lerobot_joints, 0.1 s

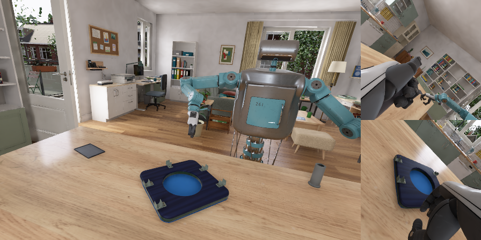R joints 40 81 -44 116 55 -50 38, 477 -385 122, 0 0 -100, 100 8 0, 9, tips 17 30 107, 18 64 108, 6 43 74. L joints 34 42 10 85 132 -93 29, 437 299 363, -50 -86 8, -87 50 -4, 0, tips 55 -100 78, 22 -34 63, 5 -30 62. Torso joints 272. Base. Camera 1350 -204 497, -91 -27 -30, -30 95 7
{"right_j1.pos": 39.7, "right_j2.pos": 80.8, "right_j3.pos": -44.3, "right_j4.pos": 116.3, "right_j5.pos": 55.2, "right_j6.pos": -50.3, "right_j7.pos": 37.8, "right_grip.pos": 10, "right_thumb_x.pos": 17.4, "right_thumb_y.pos": 29.6, "right_thumb_z.pos": 106.6, "right_index_x.pos": 17.5, "right_index_y.pos": 64.3, "right_index_z.pos": 108.0, "right_middle_x.pos": 6.0, "right_middle_y.pos": 43.5, "right_middle_z.pos": 74.3, "left_j1.pos": 34.2, "left_j2.pos": 41.6, "left_j3.pos": 10.2, "left_j4.pos": 84.6, "left_j5.pos": 132.3, "left_j6.pos": -92.9, "left_j7.pos": 28.8, "left_grip.pos": 0, "left_thumb_x.pos": 55.1, "left_thumb_y.pos": -99.5, "left_thumb_z.pos": 77.8, "left_index_x.pos": 22.1, "left_index_y.pos": -33.6, "left_index_z.pos": 63.3, "left_middle_x.pos": 4.9, "left_middle_y.pos": -30.2, "left_middle_z.pos": 62.3, "t1.pos": 272.4, "forward.pos": 0.0, "left.pos": 0.0, "turn_left.pos": 0.0}

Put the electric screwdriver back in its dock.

{"right_j1.pos": 39.7, "right_j2.pos": 80.8, "right_j3.pos": -44.3, "right_j4.pos": 116.3, "right_j5.pos": 55.2, "right_j6.pos": -50.2, "right_j7.pos": 37.8, "right_grip.pos": 10, "right_thumb_x.pos": 17.5, "right_thumb_y.pos": 29.1, "right_thumb_z.pos": 107.3, "right_index_x.pos": 17.1, "right_index_y.pos": 64.3, "right_index_z.pos": 107.9, "right_middle_x.pos": 6.0, "right_middle_y.pos": 43.5, "right_middle_z.pos": 74.1, "left_j1.pos": 34.3, "left_j2.pos": 41.7, "left_j3.pos": 10.1, "left_j4.pos": 84.8, "left_j5.pos": 132.2, "left_j6.pos": -92.9, "left_j7.pos": 28.7, "left_grip.pos": 0, "left_thumb_x.pos": 54.2, "left_thumb_y.pos": -99.5, "left_thumb_z.pos": 77.8, "left_index_x.pos": 22.0, "left_index_y.pos": -35.4, "left_index_z.pos": 62.1, "left_middle_x.pos": 5.0, "left_middle_y.pos": -33.5, "left_middle_z.pos": 56.9, "t1.pos": 272.5, "forward.pos": 0.1, "left.pos": -0.2, "turn_left.pos": 0.0}
